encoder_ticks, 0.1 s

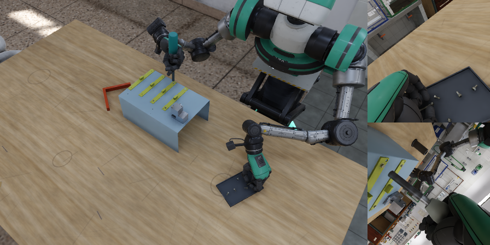R joints 24 35 30 116 106 -85 -133, 506 -290 259, 91 40 -10, -42 90 -15, 0, tips 15 50 120, 23 46 124, 5 37 118, -10 39 72, -22 38 70. L joints 65 25 -59 94 15 -109 116, 600 145 4, 20 -8 -98, -38 -93 0, 3, tips 18 -34 107, 18 -60 107, 6 -44 74, -10 -40 66, -21 -39 60. Torso joints 157. Base. Camera 1146 260 1013, -50 -38 -78, -60 80 -1
2319,2443,2394,3371,3257,1076,540,0,15,50,120,23,46,124,5,37,118,-10,39,72,-22,38,70,2782,2334,1373,3115,2222,805,3370,3,18,-34,107,18,-60,107,6,-44,74,-10,-40,66,-21,-39,60,157,0,0,2048

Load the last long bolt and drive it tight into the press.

2321,2447,2392,3372,3257,1075,546,0,29,75,104,14,20,108,4,32,114,-10,40,66,-21,39,60,2781,2334,1373,3115,2222,805,3370,3,18,-33,107,18,-59,107,6,-44,75,-10,-40,65,-21,-39,60,157,0,0,2048
